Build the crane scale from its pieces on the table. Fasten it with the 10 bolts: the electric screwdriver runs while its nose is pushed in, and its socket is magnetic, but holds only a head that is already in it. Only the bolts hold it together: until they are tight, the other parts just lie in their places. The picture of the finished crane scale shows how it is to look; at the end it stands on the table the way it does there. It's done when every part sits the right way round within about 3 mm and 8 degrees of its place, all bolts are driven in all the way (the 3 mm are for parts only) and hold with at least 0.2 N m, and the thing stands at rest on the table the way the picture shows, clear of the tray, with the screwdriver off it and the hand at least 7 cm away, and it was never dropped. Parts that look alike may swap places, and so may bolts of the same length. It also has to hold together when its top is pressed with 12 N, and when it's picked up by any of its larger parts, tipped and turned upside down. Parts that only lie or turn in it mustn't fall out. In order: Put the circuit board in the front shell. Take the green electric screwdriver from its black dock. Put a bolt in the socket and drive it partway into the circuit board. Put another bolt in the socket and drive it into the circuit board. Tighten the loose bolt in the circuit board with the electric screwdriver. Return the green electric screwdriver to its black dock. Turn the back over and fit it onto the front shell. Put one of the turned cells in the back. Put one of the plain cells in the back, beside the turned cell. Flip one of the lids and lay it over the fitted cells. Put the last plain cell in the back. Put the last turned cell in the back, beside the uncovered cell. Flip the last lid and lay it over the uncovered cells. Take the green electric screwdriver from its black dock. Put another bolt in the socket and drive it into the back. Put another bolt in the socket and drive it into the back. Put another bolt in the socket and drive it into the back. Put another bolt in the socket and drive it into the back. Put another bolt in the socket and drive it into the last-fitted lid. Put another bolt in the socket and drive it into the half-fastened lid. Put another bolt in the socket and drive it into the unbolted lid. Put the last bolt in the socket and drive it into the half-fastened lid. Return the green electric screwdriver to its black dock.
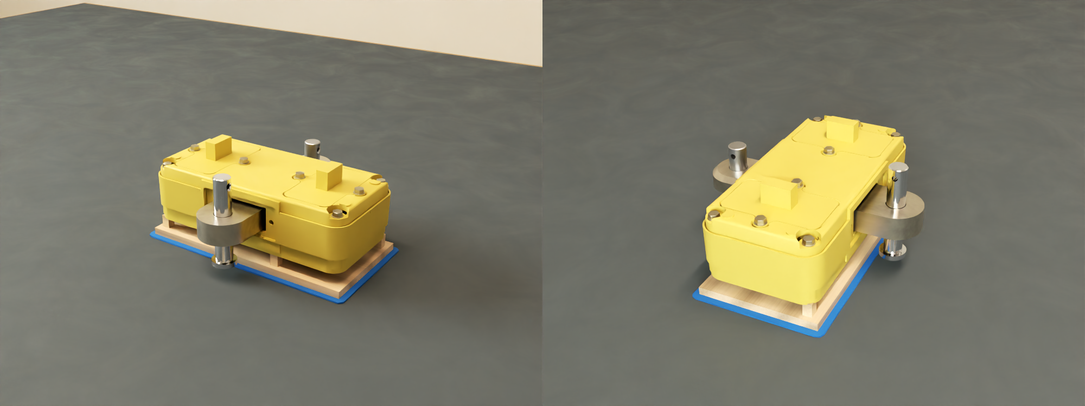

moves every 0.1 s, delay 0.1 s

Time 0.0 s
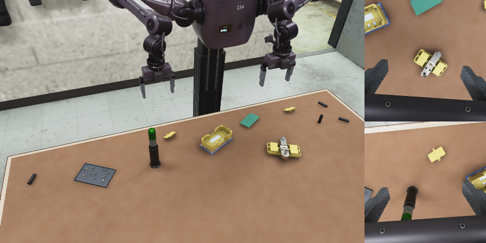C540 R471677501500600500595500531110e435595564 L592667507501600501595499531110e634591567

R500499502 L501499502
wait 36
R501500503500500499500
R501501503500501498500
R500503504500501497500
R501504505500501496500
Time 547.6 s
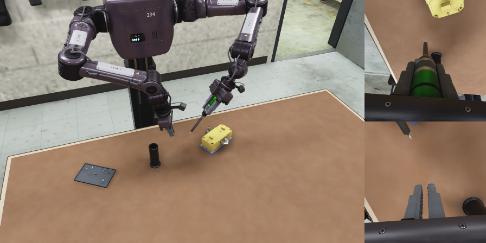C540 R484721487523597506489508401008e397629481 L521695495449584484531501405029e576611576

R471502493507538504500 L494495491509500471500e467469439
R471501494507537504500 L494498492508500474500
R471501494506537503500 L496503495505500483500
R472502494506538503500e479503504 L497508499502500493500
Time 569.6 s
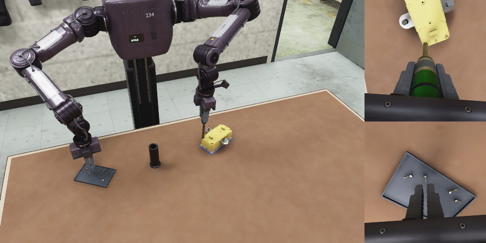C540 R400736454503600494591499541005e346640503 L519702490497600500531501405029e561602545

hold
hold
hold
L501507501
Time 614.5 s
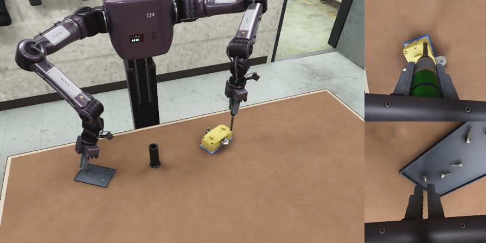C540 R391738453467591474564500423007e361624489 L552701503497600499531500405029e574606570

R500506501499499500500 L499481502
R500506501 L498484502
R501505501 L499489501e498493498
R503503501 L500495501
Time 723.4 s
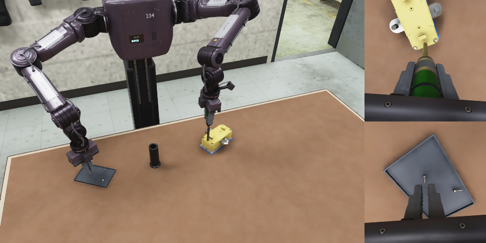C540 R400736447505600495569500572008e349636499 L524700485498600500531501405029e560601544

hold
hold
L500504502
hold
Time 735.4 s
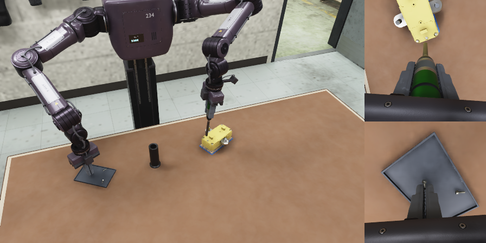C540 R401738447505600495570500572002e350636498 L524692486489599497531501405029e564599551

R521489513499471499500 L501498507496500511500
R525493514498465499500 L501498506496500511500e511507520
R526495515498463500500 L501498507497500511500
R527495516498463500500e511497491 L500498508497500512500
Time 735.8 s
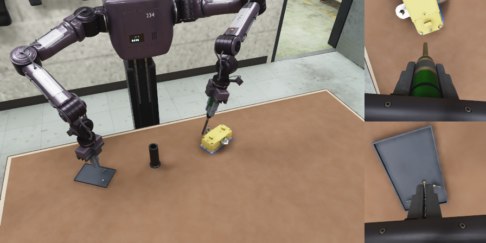C540 R409732452508600495535502594002e350634498 L525692489473596491531500405029e571603562

R526495517498463499500 L501499507496500512500
R525495517497463499500 L501500507496500511500
R525495517497462499500 L501499507496500511500
R525495517497462499500 L501500506496500511500
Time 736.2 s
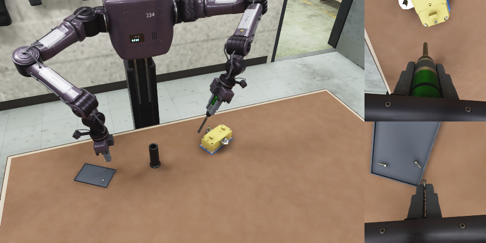C540 R420730459510599497479505598002e353633495 L525692491456589486530500405029e575608571

R524495517497463499500e514496490 L501501506496500511500
R525495516496463499500 L501502507497500511500
R526495515496463499500 L502502507497500511500
R526496515496463499500 L502503507496500511500
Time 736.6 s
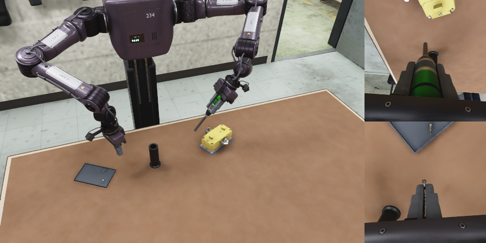C540 R432728466513599499429510570002e358632491 L526693494442579482530500405029e577613579

R525496516496462498500 L501504507496499511500
R525495516495462498500 L501504507497500511500
R526495515495463498500e520495490 L501503507496500511500
R526495515496463498500 L501503507496500511500
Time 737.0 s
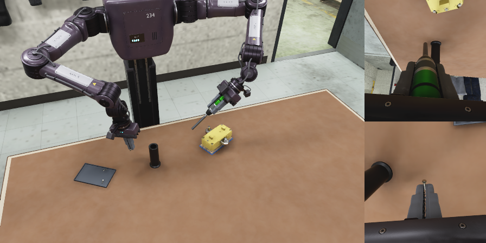C540 R443726472515599500403515519002e365631488 L526695496429567478531500405029e578617585

R526494516495463497500 L501504507497500511500
R525495514495463497500 L500503505497500511500
R525496512495463497500 L499503505497500509500
R526497511494463497500 L498503504497500507500
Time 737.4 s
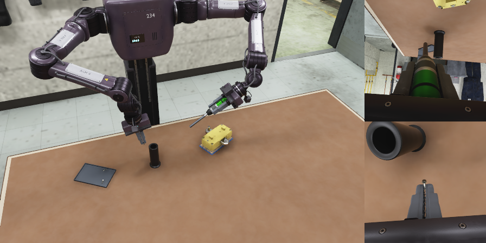C540 R455724479518598503409517463002e374629484 L527697499419553474531501405029e578621588

R527497510493463497500e527492493 L497503503498500506500
R528497509493463497500 L495502502499500504500
R528497508494463496500 L494502500499499503500
R527498508494463496500 L492503499
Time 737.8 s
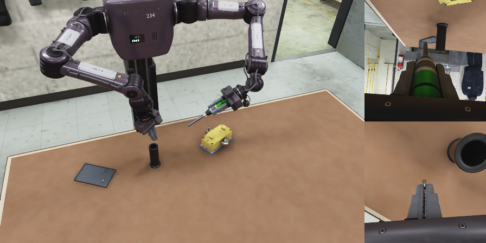C540 R468723483520598504445515418002e385626481 L526699500415545473531500405029e578623588

R527497506493464496500 L492503499e500499491
R527497506493464496500 L492502499
R527498506493464496500 L493502498
R525498507494471496500
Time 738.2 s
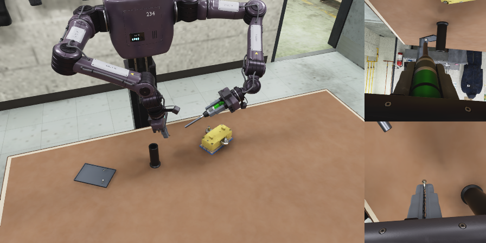C540 R480722486523597506498507400002e397622480 L524700499414543472531500405029e578623586

R523494506496479497500
R517493505498489499500
R511493505
R505495503
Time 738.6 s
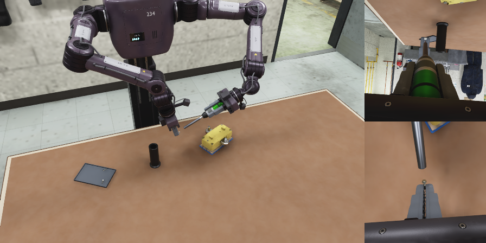C540 R491721488523597508531501405002e407620481 L523701498414543472531500405029e578623586

R501498502500500499500
R499499501
hold
hold
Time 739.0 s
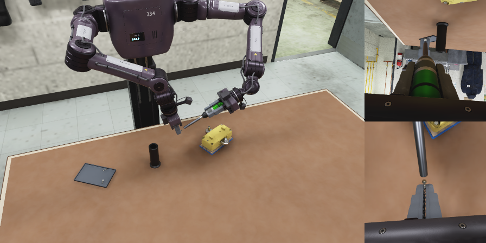C540 R492720489524597508531500405002e408620481 L523701498414543472531500405029e578623586

hold
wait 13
L498501501
L496503501
L495505500
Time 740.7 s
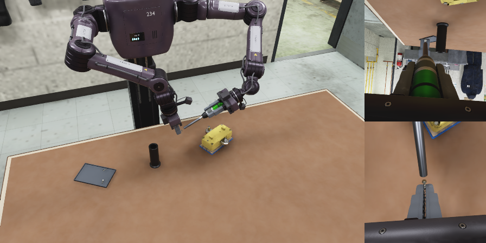C540 R492720489524597508531500405002e408620481 L522701498414543472531500405029e578623586

L496505499
L497503500
hold
hold
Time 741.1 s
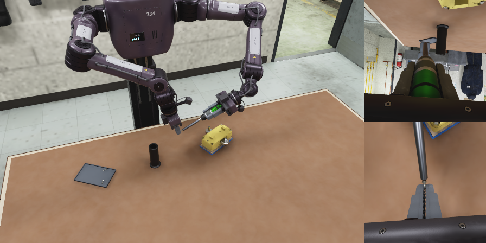C540 R492720489524597508531500405002e408620481 L521704498414543472531500405029e578624584

hold
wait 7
L497499501
L495500500
L494500500
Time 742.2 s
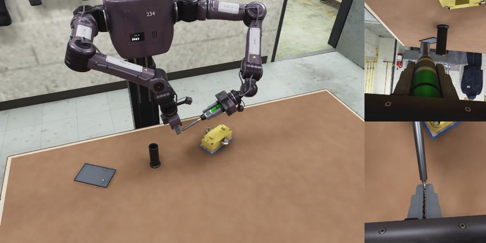C540 R492720489524597508531500405002e408620481 L521704498414543472531500405029e578625584

L494500500
R500498501 L493501499
L493502499
L493502499500501500500
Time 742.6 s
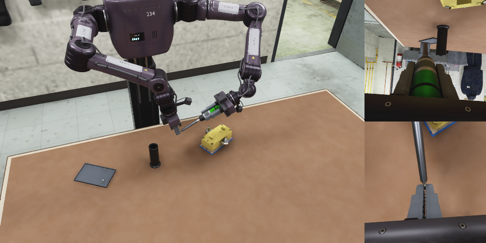C540 R491720488523597508531501405002e408620481 L519705498414543472531500405029e578625584

R503497502500499499500
hold
L496500501
hold
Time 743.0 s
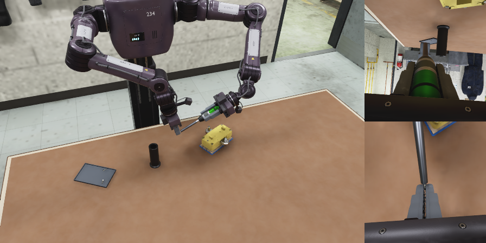C540 R491720488522597508531501405001e408620481 L519705497414543472531500405029e578625583

hold
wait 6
R502497502500500498514 L497499501
R502497502500500498507 L499498501
L501497502
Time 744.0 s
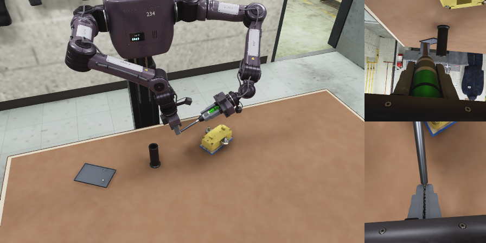C540 R492720489523597508531500405001e408620481 L519705497414543472531501405029e578625583

L501497502
L501498501
hold
hold
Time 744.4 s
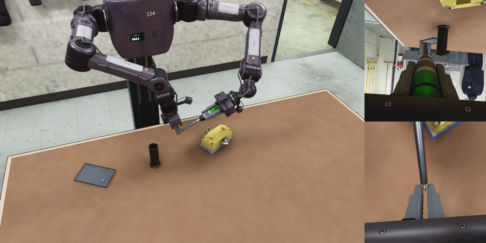C540 R492720489524597508531500405007e408620481 L520704498414543473531501405029e578625583

L499498501
hold
hold
hold
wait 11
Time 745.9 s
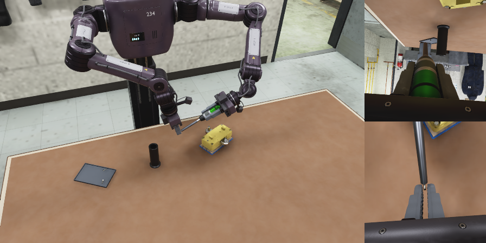C540 R492720489524597508531500405007e408620481 L520704498414543473531501405029e578625583

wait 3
L501497501
L506495503
L510492503500500498500
L511488503502500492500
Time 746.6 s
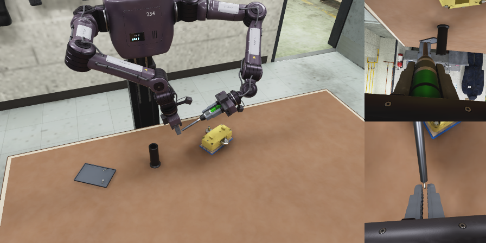C540 R492720489524597508531500405007e408620481 L521703498414543473531500405029e578625584

R496499500500505501500 L510485500505500485500
R489500498502515501500 L506483497508500477500
R482500497503526502500 L503483494509500472500
R477499496504533503500 L503485493510500470500e496475473
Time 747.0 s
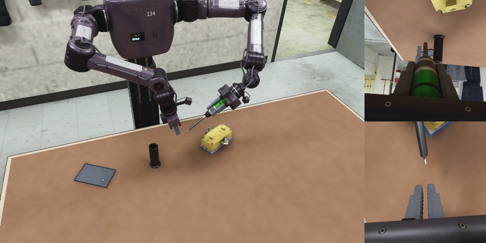C540 R491720488524597507521502402007e406621481 L526698498426563476531500405029e578619586

R477499496505537503500 L505487493510500470500
R477499496505538503500 L507490493510500469500
R477499496504538503500 L507493494510500469500
R476499496503538502500 L507494494510500470500
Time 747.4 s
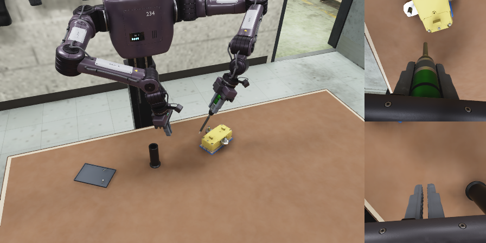C540 R481720486521598501468508406007e397624480 L529693495462592488531500405029e576608573

R476499497503538501500 L505497495508500475500e475478453
R475499497504538501500 L502504498504500485500
R476499497503538500500 L501507501501500494500
R477499496502538500500e483503503 L501505503
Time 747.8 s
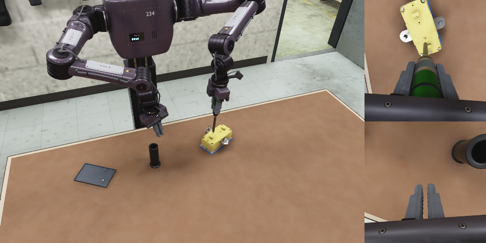C540 R471720484518598495421512440007e389628481 L531693492496600499531500405029e567600555

R477499495503538500500
R477500493502538499500 L499499501
R477502491502539497500
R478502489501538496500
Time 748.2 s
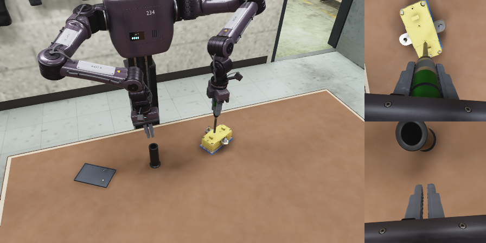C540 R461720481514598489401514494007e380630483 L532694493497600499531500405029e567600555

R480503488501538496500
R481502485501538496500e487504504
R481503483500538495500
R482503481500538494500
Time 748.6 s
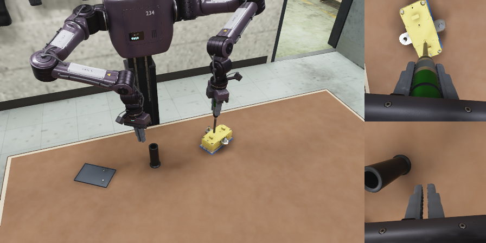C540 R452721476512598484415519550007e372632485 L532694493497600499531500405029e567600555

R481504481500538494500
R480505482499538495500
R481504482499538494500e493503504
R481504482499537493500
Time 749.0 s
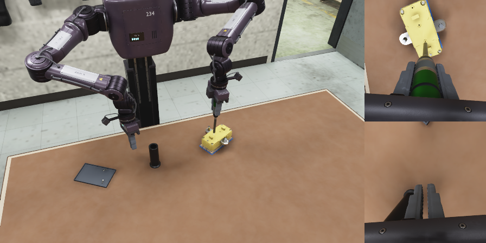C540 R444723467509597477459525587007e367635488 L532694493497600499531500405029e567601555

R481504481499537493500
R480504482499537492500
R481503482498537491500
R480503481498537490500
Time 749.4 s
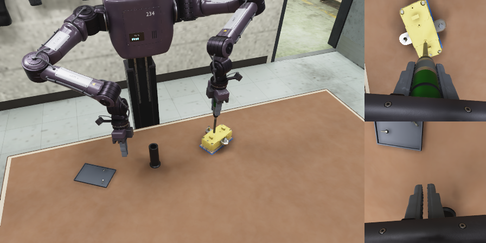C540 R435725458505596472515527595007e362637491 L532694493497600499531500405029e567601555

R481503482497537489500e491502506
R482503482496537489500
R483503482496536489500
R482504483496536489500
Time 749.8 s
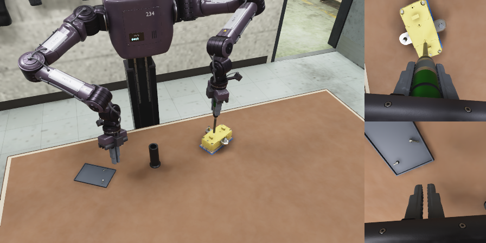C540 R427727450502594466568524569007e357638494 L532694493497600499531500405029e567601555

R482504483496536489500
R482504483496536488500
R482504483496535489500e499504502
R484505484496533490500
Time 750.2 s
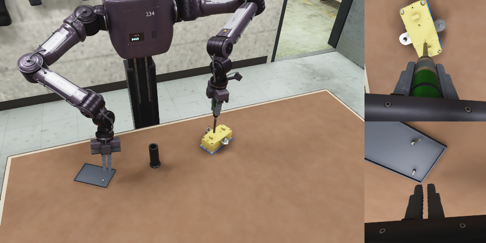C540 R420729442497592461597512521007e355641497 L532694493497600499531500405029e567601555

R488508487497526492500
R493512494498514495500
R497511499
R499506501
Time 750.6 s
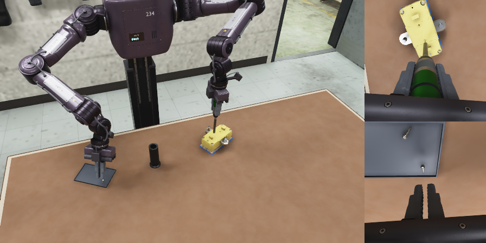C540 R414733436493591459599500483007e355644497 L532694492497600499531500405029e567601555

hold
R500499501500500500500
hold
hold
hold
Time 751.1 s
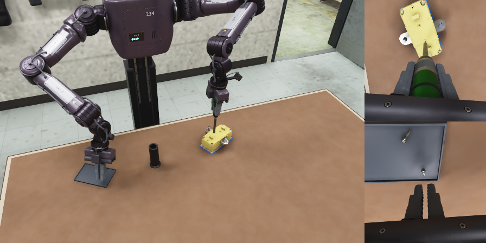C540 R414735436493591459599500483007e355644498 L532694493497600499531500405029e567601555

hold
hold
hold
hold
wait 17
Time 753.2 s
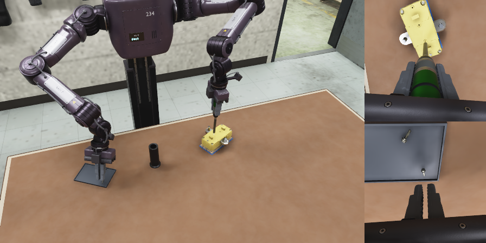C540 R414735436493591459599500483007e355644498 L532694493497600499531500405029e567601555

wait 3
L500499501
L501501501
L501503502
L501504502
L500504502
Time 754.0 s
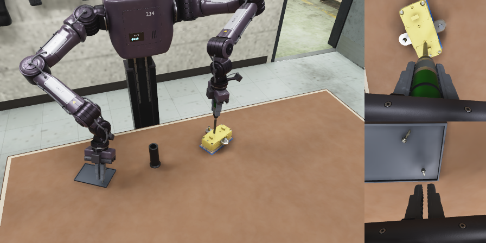C540 R414735436493591459599500483007e355644498 L532695493497600499531500405029e567601555

hold
hold
hold
hold
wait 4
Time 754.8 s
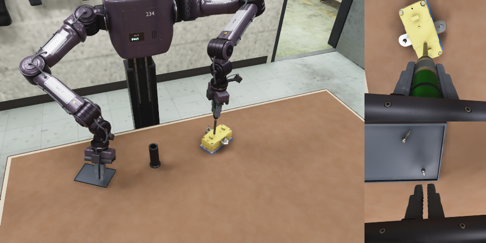C540 R414735436493591459599500483007e355644498 L532697493497600499531500405029e567602555

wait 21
L500500501
L500502501
L499503501
L499503501
L499503501
